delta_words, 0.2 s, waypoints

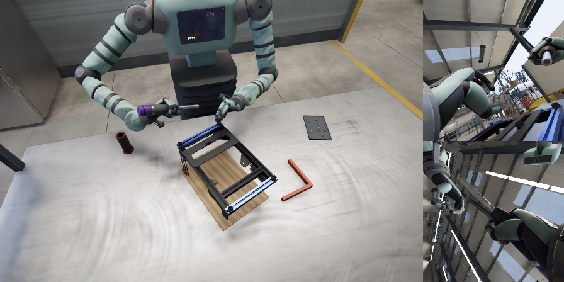R -128 480 508, 73 -6 -68, 37 -81 46, 0, tips 31 55 85, 16 28 63, 5 25 60. L -5 526 521, -59 36 -72, 2 90 43, 5, tips 15 -27 91, 15 -52 91, 5 -36 62. Base. Camera 744, -3 77 64, 100 4 0

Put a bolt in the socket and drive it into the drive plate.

R right 23 down 8 away 4 tipaway 2 cw 1 tipright 2t498508494i500508478m500512479 L left 14 up 3 near 2 tipnear 2 cw 1 tipleft 1 close 1t500500500i500500500m499500500 B500500500
